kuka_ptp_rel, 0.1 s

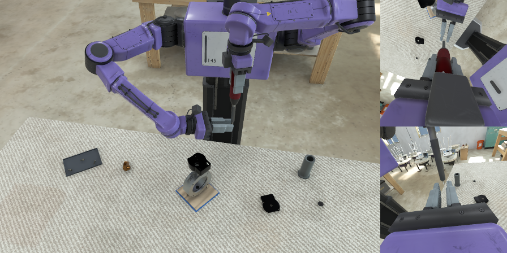R joints 97 47 59 112 21 -47 74, 385 17 250, -26 95 -17, 97 26 0, 18. L joints 135 25 78 103 -13 -110 36, 384 30 427, 0 0 -100, -96 -29 0, 35. Torso joints 770. Camera 1136 -5 1008, -69 -10 -72, -12 99 -3

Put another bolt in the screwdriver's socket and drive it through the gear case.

R: PTP_REL {A1 0.10, A2 0.27, A3 -0.13, A4 0.07, A5 -0.03, A6 -0.24, A7 0.07}
L: GRIP(0.3)
